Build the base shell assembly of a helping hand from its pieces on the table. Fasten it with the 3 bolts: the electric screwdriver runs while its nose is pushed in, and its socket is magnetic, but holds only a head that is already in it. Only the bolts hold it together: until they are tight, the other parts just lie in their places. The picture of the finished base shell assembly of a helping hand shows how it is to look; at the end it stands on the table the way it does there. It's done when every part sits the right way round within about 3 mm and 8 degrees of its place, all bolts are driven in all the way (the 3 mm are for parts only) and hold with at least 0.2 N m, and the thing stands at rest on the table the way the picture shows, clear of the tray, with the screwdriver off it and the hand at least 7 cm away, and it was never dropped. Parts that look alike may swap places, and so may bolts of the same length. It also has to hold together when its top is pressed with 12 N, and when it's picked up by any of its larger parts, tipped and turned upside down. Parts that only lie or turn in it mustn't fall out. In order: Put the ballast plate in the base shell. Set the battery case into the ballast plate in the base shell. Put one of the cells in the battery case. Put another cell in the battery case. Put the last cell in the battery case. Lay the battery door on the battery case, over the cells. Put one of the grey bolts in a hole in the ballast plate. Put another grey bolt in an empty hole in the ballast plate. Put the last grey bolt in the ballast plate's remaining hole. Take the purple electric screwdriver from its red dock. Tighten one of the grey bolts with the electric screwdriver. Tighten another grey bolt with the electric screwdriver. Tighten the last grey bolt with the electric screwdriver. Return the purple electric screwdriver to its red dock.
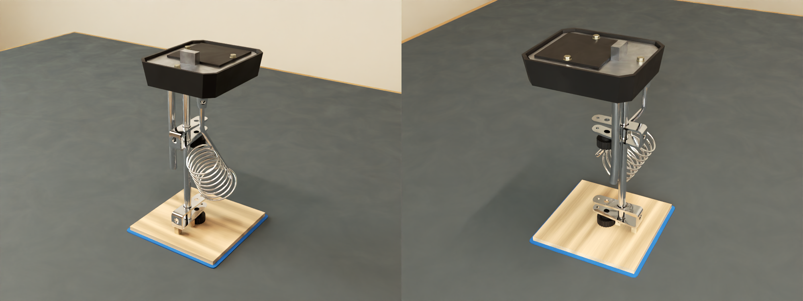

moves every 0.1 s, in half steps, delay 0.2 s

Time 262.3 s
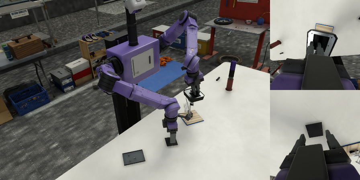C533 R531725465501600502491499600072e458630471 L575685513520598504405520476013e574598587

hold
hold
hold
hold
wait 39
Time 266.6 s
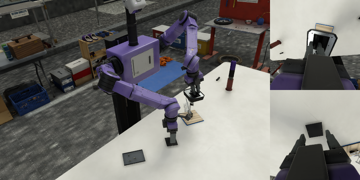C533 R531725465501600502491499600072e458630471 L575685513520598504405520476017e574598587

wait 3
L500490500
L500470500
L505444506500502500500
L514420519500506500500
L530422542502510501505
L549448570506516502500e534484579
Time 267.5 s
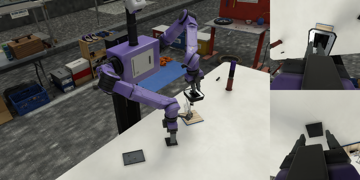C533 R531725465501600502491498600072e458630471 L575680513520598504405520477017e573597588

L567484594508520503500
L578518609511522502500
L581540618511524502500e566522603
L580554620511526502500
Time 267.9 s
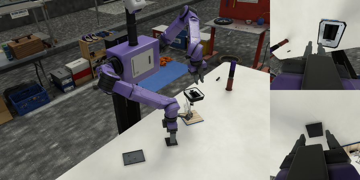C533 R531725465501600502491498600072e458630471 L582673523519598504403520485022e577593598

L578558621512530503500
L574558623512532503500
L574558623514532505505e551554610
L578556621514532505500
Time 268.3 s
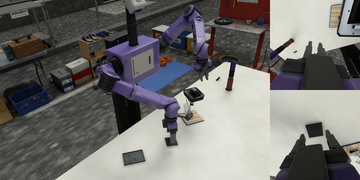C533 R531725465501600502491498600072e458630471 L595680541518598506402518500022e586597614

L581556618513534506500
L580556620513534506500e534578613
L579554622513534506500
L576556622514534505500
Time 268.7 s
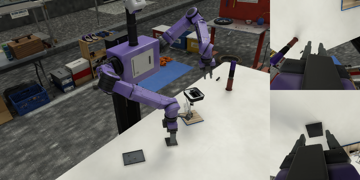C533 R531725465501600502491498600072e457630471 L607688559517598509403515518027e594605631

L576558619512534503500e510618616
L574562616511534505500e504654614
L572564614513532506500e495690610
L574564616513532506500e478704596
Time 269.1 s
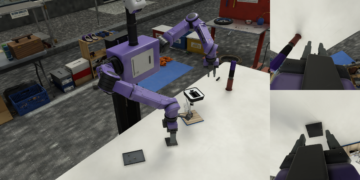C533 R531725465501600502491498600072e458629471 L618696577516598511407511536027e597619649

L574562618513530506500e462692578
L578560621512528503500
L576558619512524503500
L572554614511520502500
